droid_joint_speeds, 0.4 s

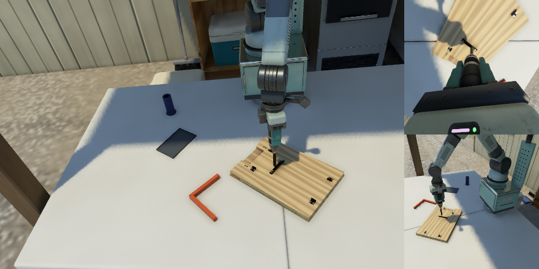R joints -14 38 -16 110 18 34 65, 457 -17 934, 0 0 -100, 98 18 0, 36. Camera 1205 -51 1654, -72 -19 -67, -10 98 -16

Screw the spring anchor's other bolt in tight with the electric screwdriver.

[-0.11, -0.07, 0.02, 0.21, 0.03, -0.15, 0.07, 1.00]
